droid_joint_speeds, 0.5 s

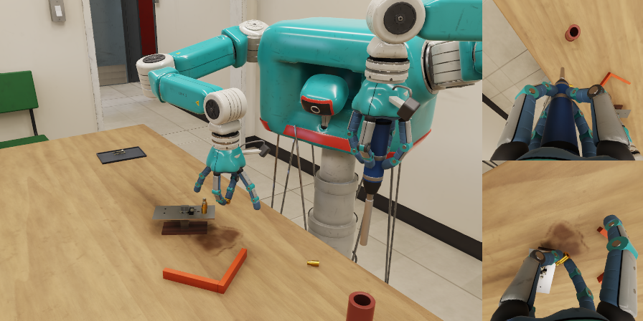R joints 75 31 -73 102 79 -88 74, 403 -62 862, -1 -1 -100, 98 18 -1, 7, tips 0 -9 123, 78 0 120, 0 12 123, -80 0 120. L joints 99 74 -80 109 -71 90 55, 431 281 1057, 0 0 -100, 100 0 0, 22, tips 0 15 120, 18 0 121, 0 -20 122, -17 0 122. Torso joints 423. Base. Camera 1044 531 1315, -70 -60 -38, -65 76 1

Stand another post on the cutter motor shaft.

[0.12, -0.62, -0.05, -0.87, -0.04, 0.10, -0.53, 1.00, 0.000, 0.000, 0.000, 0.000, 0.000, 0.000, 0.000, 0.000, 0.000, 0.000, 0.000, 0.000, 0.00, 0.00, 0.00, 0.00, 0.00, 0.00, 0.00, 0.94, 0.000, 0.000, 0.000, 0.000, 0.000, 0.000, 0.000, 0.000, 0.000, 0.000, 0.000, 0.000, 0.000, 0.000, 0.000, 0.000]
